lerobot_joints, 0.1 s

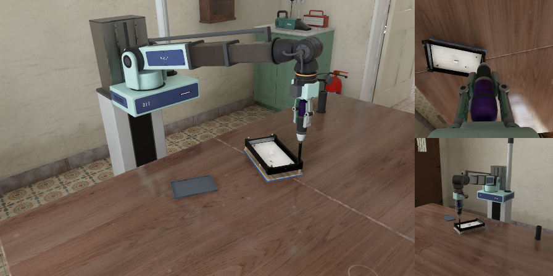R joints -13 98 148 147 0 -98 -67, 778 171 208, 0 0 -100, 99 -17 0, 32. Torso joints 605. Base. Camera 1396 -670 658, -72 53 -44, 61 79 -5
{"j1.pos": -13.2, "j2.pos": 97.7, "j3.pos": 147.5, "j4.pos": 147.0, "j5.pos": -0.1, "j6.pos": -97.6, "j7.pos": -67.2, "grip.pos": 34, "t1.pos": 605.0, "forward.pos": 0.0, "left.pos": 0.0, "turn_left.pos": 0.0}

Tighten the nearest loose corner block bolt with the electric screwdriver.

{"j1.pos": -13.1, "j2.pos": 99.1, "j3.pos": 147.4, "j4.pos": 147.0, "j5.pos": 0.0, "j6.pos": -99.0, "j7.pos": -67.2, "grip.pos": 24, "t1.pos": 604.9, "forward.pos": 0.0, "left.pos": -0.1, "turn_left.pos": 0.0}
